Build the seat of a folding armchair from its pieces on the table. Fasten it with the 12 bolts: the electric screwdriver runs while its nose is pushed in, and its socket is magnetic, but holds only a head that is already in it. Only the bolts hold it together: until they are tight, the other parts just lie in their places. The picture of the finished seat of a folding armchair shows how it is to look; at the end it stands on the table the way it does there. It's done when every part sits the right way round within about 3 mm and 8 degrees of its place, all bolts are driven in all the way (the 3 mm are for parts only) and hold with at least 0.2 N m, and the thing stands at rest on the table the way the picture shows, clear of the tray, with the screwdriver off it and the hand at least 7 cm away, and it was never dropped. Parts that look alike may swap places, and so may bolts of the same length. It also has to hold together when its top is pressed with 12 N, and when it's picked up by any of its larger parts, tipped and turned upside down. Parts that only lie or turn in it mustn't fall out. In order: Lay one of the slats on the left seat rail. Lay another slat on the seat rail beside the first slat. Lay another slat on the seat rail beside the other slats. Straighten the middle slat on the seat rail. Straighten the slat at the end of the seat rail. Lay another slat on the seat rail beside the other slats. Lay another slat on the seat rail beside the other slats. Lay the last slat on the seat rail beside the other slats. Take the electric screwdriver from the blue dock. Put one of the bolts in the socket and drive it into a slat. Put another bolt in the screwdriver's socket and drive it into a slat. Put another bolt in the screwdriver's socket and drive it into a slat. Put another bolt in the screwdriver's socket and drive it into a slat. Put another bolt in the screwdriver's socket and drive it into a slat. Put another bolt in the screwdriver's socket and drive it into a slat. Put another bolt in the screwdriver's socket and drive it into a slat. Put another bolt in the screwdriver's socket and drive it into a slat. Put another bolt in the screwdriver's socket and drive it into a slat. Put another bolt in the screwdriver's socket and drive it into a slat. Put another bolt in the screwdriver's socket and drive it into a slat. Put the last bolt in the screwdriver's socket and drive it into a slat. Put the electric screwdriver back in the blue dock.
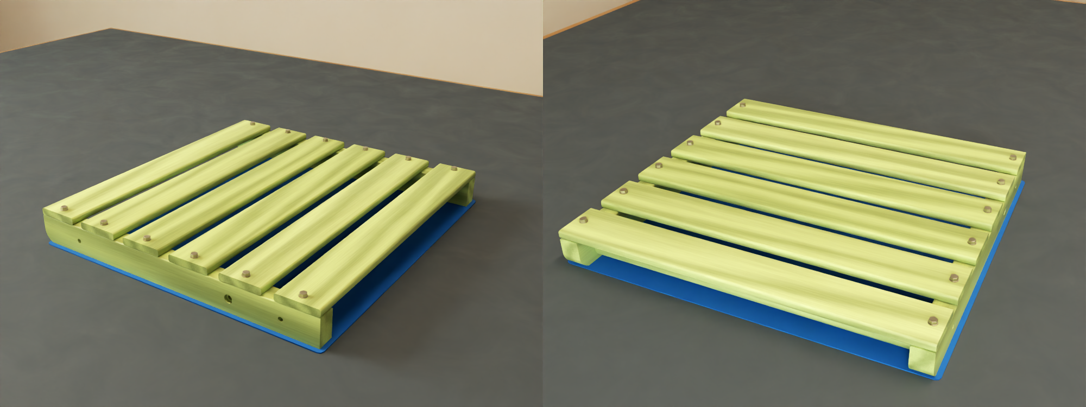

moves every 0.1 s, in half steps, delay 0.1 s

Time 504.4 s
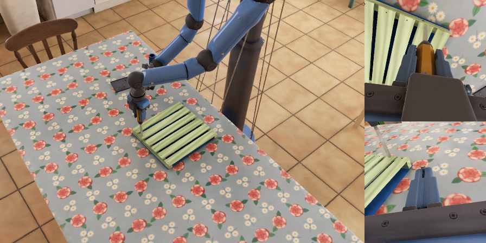C547 R447829597460518410409500540002e519760670 L457809541500600500422500562029e531742566

R498500499
hold
hold
hold
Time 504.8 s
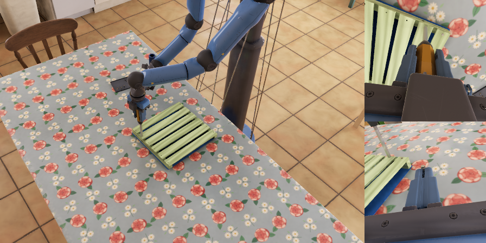C547 R447829597460518410409500540002e519760670 L457809541500600500422500562029e531742566

L503510500
hold
hold
hold
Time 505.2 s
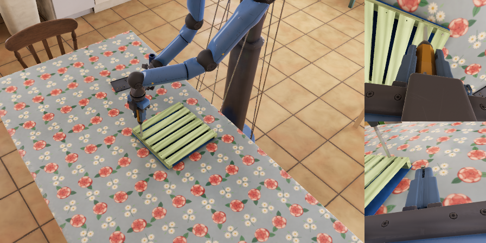C547 R447829597460518410409500540002e519760670 L457809541500600500422500562029e531742566

hold
hold
hold
hold
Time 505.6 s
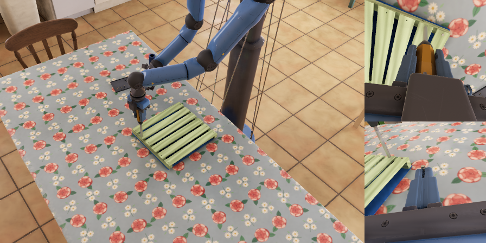C547 R447829597460518410409500540002e519760670 L457809541500600500421500562029e532742566

L501508498
hold
L501506498
L503490500
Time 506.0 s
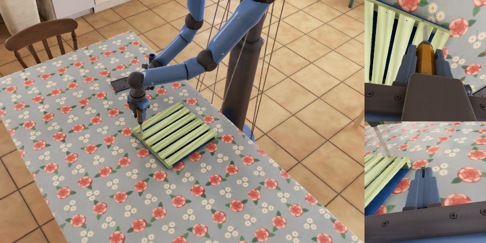C547 R447829597460518410409500540002e519760670 L457809541500600500422500562029e531742565

L502472501
L497462518
L492458541
L489464564
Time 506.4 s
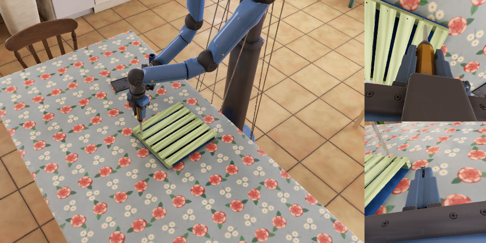C547 R447829597460518410409500540002e519760670 L456803543500600500422500562029e532743568

L485468581
L484470588
L483472587
L481472588
